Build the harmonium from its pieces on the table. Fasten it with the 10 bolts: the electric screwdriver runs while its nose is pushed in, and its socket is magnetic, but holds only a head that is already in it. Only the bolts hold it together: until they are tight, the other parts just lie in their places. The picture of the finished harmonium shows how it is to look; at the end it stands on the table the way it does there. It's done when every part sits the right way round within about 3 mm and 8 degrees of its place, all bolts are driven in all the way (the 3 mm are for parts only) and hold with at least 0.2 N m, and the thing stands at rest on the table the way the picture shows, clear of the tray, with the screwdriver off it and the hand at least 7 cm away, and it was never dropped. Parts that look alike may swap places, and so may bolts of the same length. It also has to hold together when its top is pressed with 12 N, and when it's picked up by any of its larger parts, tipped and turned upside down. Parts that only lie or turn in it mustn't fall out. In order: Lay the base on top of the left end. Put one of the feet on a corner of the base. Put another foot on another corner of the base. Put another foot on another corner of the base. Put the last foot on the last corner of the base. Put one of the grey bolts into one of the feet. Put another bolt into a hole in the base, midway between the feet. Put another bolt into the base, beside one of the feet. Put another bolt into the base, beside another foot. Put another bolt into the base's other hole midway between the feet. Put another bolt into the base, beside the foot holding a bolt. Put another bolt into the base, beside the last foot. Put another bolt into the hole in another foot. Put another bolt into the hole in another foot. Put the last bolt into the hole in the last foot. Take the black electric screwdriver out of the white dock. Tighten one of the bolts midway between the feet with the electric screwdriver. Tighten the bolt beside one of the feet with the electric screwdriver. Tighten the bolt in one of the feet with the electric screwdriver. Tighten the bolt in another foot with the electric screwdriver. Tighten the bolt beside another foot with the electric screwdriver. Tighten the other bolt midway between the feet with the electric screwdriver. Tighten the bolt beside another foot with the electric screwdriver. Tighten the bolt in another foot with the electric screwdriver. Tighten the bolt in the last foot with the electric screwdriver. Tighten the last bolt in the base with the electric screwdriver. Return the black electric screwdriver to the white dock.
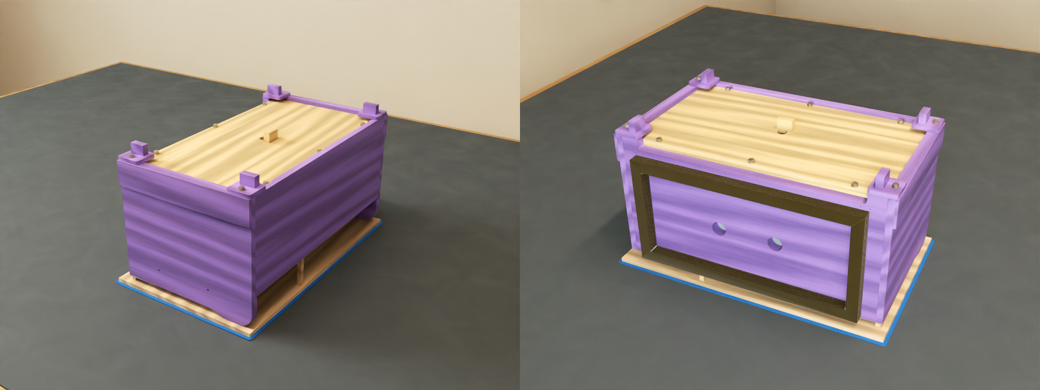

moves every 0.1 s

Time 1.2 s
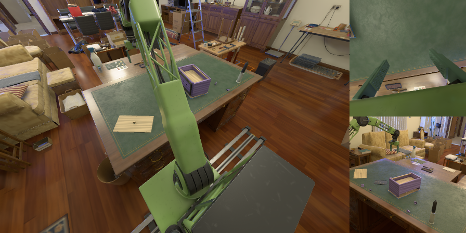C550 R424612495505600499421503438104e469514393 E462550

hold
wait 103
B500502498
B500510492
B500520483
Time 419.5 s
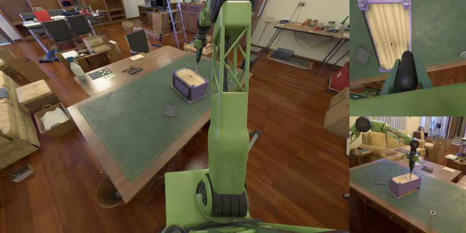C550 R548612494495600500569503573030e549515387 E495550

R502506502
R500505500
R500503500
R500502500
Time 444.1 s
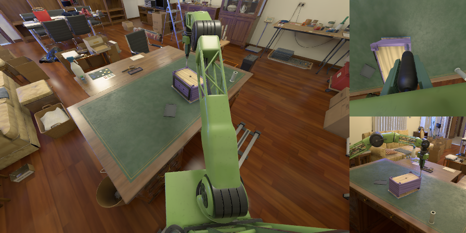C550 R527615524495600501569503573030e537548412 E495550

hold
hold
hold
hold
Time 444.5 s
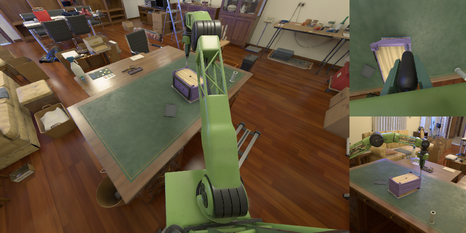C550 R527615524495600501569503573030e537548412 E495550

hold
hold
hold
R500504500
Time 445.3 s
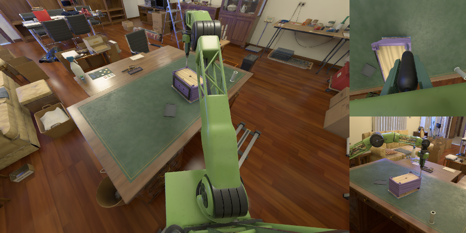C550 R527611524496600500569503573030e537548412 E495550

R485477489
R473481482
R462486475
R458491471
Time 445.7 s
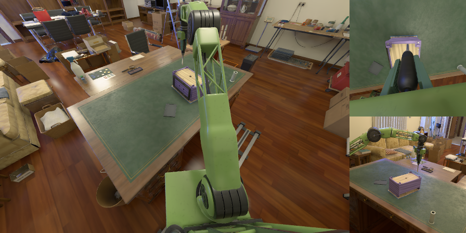C550 R514604515496600500569503573030e532538405 E495550

R458499471
R460505473
R468510478
R478512485
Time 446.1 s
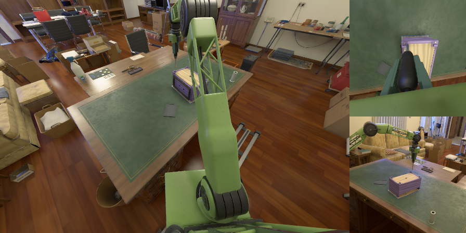C550 R500607506496600500569503573030e523528396 E495550

R489513492
R495511497
R499507499
R500504500
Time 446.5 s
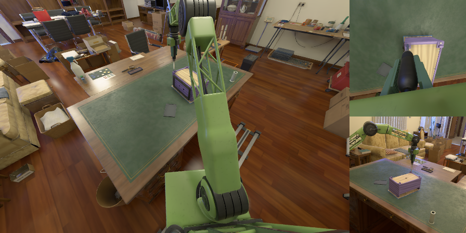C550 R497612503496600500569503573030e521527395 E495550

R500503500
R500502500
R500504500
R500506501
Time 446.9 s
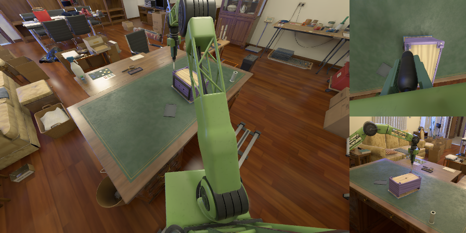C550 R497613503496600500569503573030e521527395 E495550

R500506501
R500506501
hold
hold
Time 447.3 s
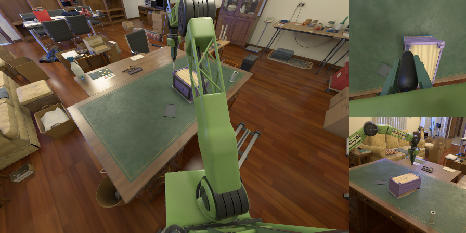C550 R497613504496600500569503573030e521528396 E495550

R500504501
R500503500
R500502500
R500501500
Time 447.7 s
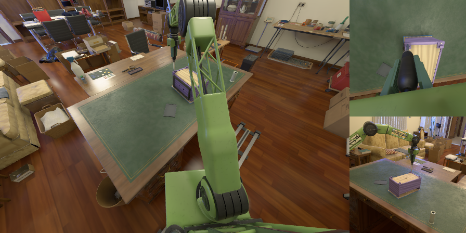C550 R497612504496600500569503573030e521527396 E495550

R500501501
hold
hold
hold
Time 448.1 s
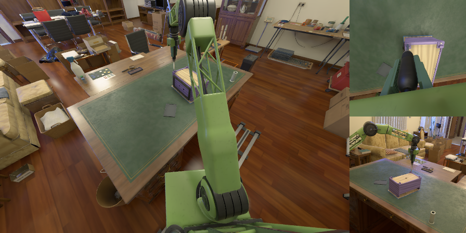C550 R497612504496600500569503573030e521528396 E495550

hold
hold
hold
hold
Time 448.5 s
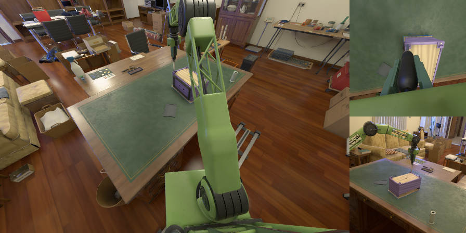C550 R497612504496600500569503573030e521528396 E495550

hold
hold
hold
hold
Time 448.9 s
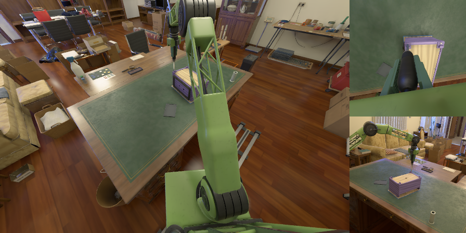C550 R497612504496600500569503573030e521528396 E495550

hold
R500501500
R500500500
R501500500
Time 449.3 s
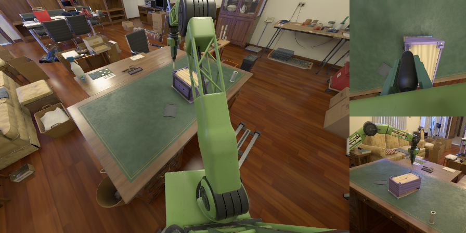C550 R497612503496600500569503573030e521527395 E495550

R500499501
R499499501
R498500501
R499500500
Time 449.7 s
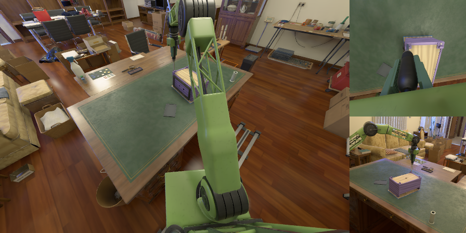C550 R497612504496600500569503573030e521528396 E495550

R500500498
R501499498
R502499499
hold
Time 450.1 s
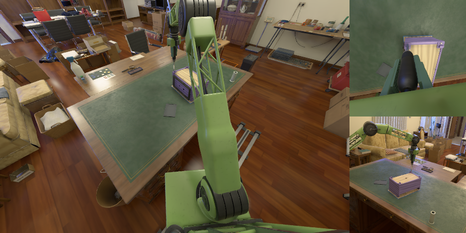C550 R497612503496600500569503573030e521527395 E495550

R502499501
hold
R501500502
R500500502
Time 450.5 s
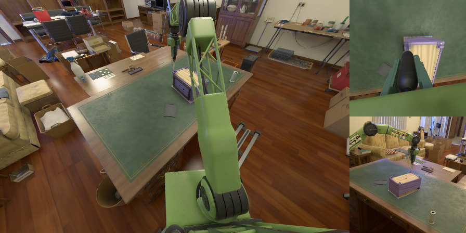C550 R497612504495600500569504573030e522528396 E495550

R499500502
R498499500
R498499499
R499499498
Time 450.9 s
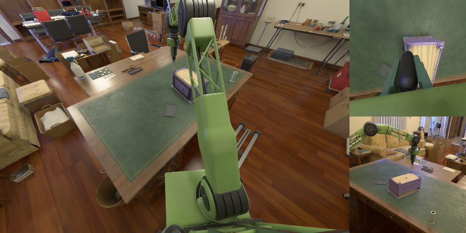C550 R497612504496600500569503573030e521528396 E495550

R500499498
R501499498
hold
R502500500
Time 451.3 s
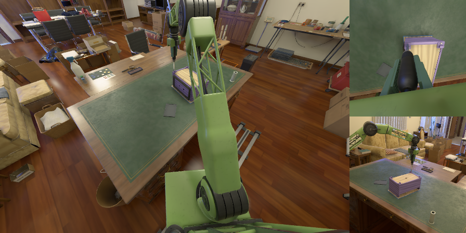C550 R497612503496600500569503573030e521527395 E495550

hold
hold
R499501501
R499502501
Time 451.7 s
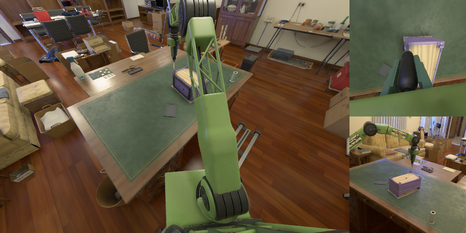C550 R497612504495600500569503573030e521528396 E495550

R499504501
R500505500
R500505500
hold
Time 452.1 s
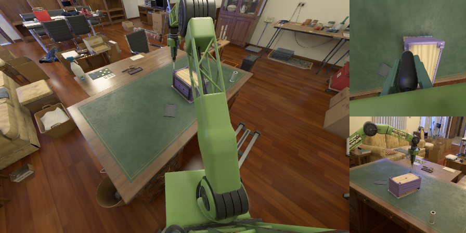C550 R497613504496600500569503573030e521528396 E495550

R499504501
hold
R500502501
R500501501
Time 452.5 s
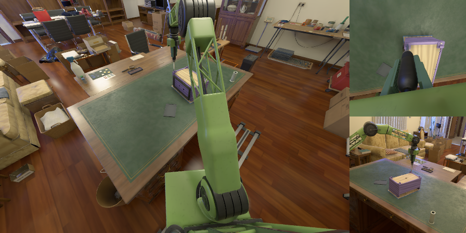C550 R497613504496600500569503573030e521528396 E495550

R500500501
hold
hold
R500501500
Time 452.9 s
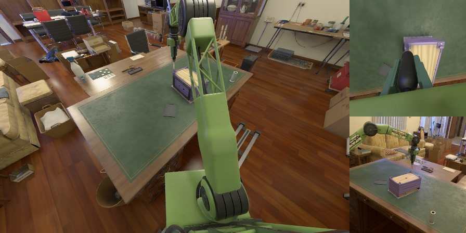C550 R497613504495600500569503573030e521528396 E495550

hold
hold
hold
hold
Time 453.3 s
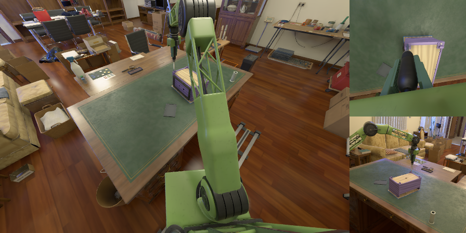C550 R497613504495600500569503573030e521528396 E495550

hold
hold
hold
hold
R500502500
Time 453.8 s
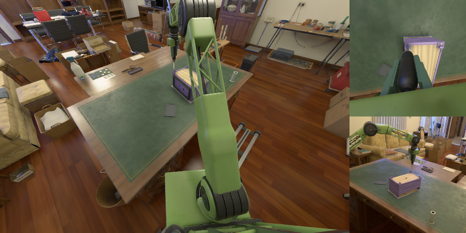C550 R497613504495600500569503573030e521528396 E495550

R500503500
R500505500
R500506500
hold
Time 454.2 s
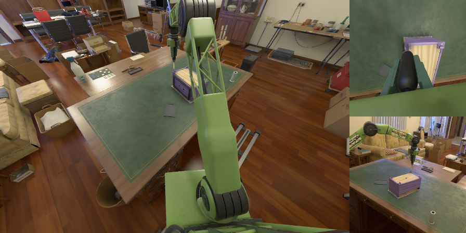C550 R497613504495600500569503573030e521528396 E495550

R500504500
hold
hold
R500504500
